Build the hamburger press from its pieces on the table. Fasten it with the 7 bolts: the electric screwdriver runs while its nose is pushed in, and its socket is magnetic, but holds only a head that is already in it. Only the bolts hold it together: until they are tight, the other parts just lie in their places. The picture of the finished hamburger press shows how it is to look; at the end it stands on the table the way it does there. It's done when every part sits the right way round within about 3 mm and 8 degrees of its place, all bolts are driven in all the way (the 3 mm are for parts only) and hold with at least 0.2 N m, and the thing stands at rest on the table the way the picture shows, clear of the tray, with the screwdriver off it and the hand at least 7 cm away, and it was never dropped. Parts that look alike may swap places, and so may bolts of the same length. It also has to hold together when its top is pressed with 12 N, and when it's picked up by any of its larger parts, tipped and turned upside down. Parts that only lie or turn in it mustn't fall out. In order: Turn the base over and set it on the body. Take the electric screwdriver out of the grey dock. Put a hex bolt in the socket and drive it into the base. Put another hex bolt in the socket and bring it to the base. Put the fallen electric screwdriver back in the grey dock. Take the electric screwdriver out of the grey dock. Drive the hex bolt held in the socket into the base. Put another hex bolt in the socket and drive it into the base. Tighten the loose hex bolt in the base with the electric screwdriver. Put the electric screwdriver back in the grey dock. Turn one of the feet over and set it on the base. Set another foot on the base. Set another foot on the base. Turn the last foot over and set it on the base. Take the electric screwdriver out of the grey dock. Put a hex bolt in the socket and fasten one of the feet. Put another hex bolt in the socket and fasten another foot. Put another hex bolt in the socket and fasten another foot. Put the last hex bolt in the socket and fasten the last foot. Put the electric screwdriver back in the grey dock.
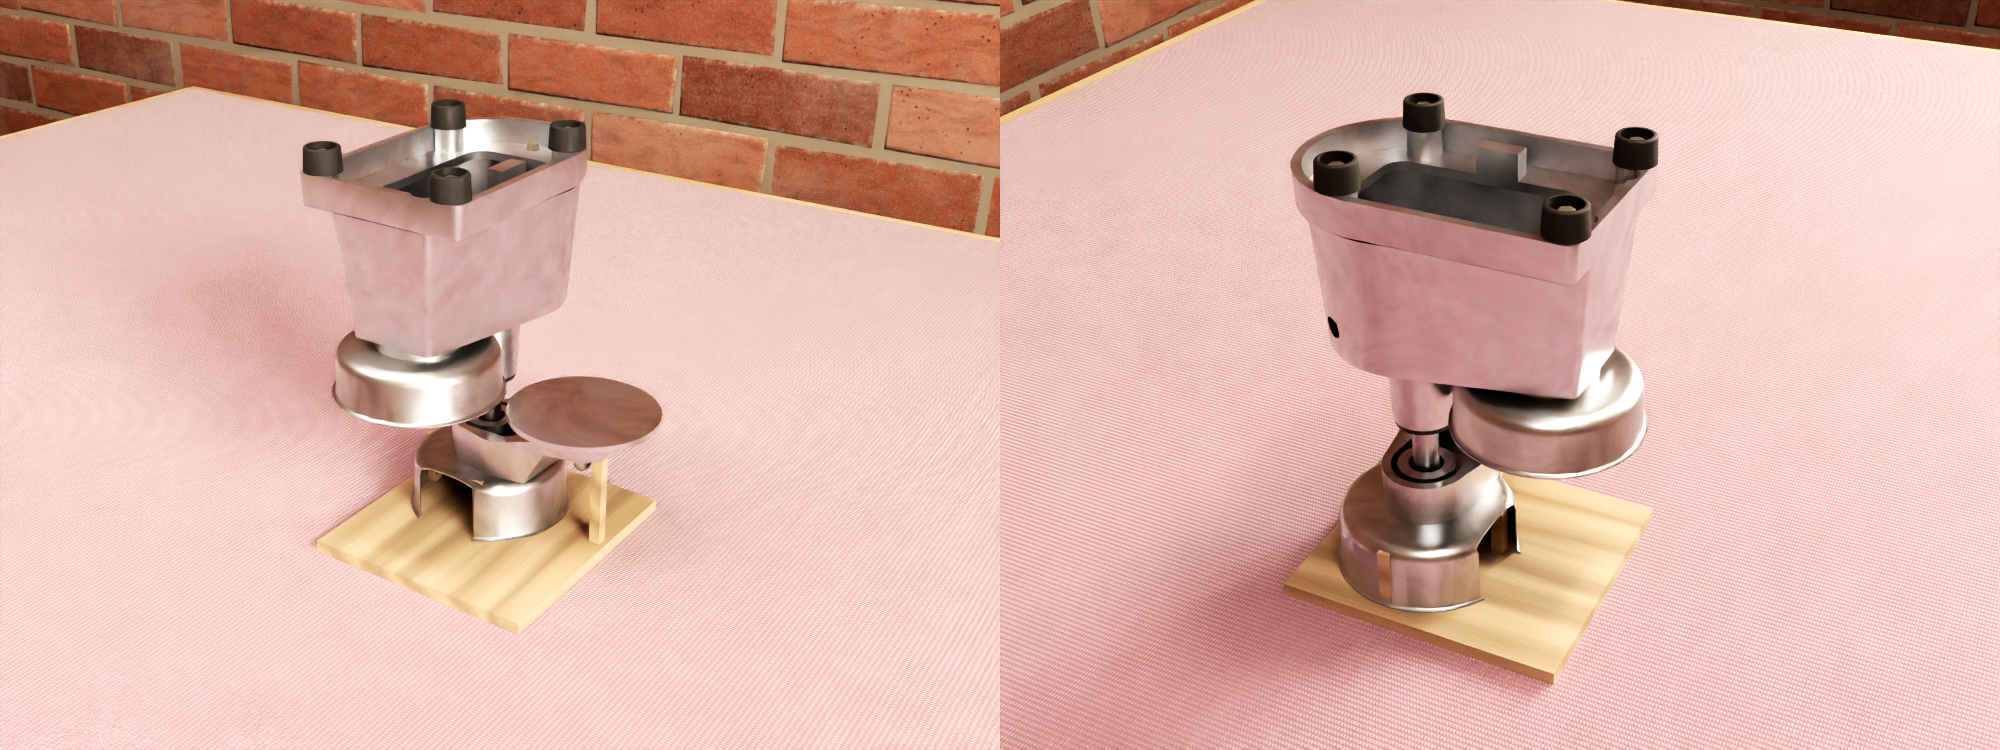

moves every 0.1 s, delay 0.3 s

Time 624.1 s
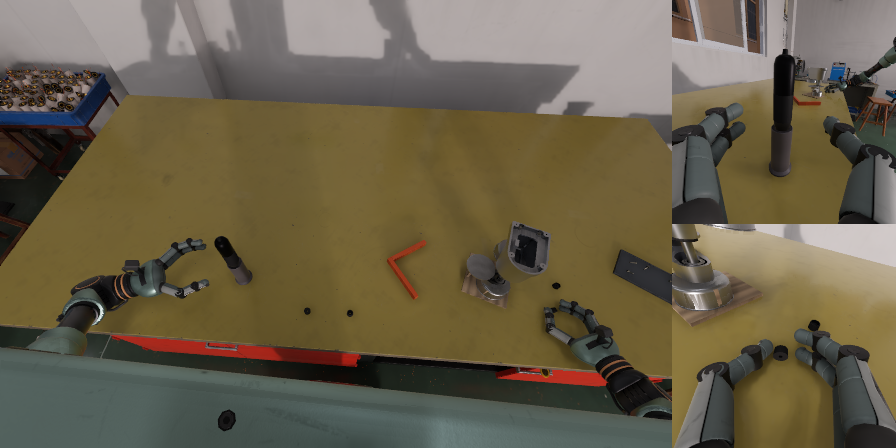C558 R643697307487550586594480526024t500479645i512519646m488520646e609613218 L416666327595498533533500405089t500554646i512447647m488448647e395617258

R500497502482498495500
R499497503482498496500
R499499502482498496500
R499500501482498495500
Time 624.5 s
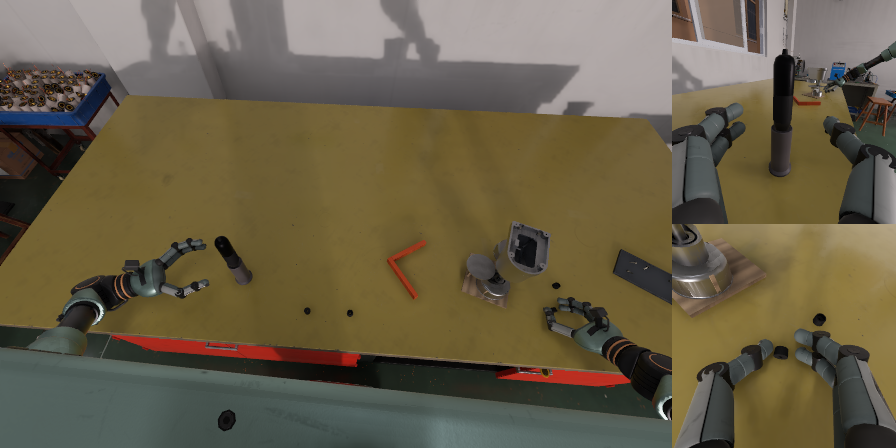C558 R642697307489569572592480533024t500479645i512519646m488520646e615606213 L416666327595498533533500405089t500554646i512447647m488448647e395617258

R500500502480498495500
R500500503475497494500
R500500503472497494500
R501499502475497494500
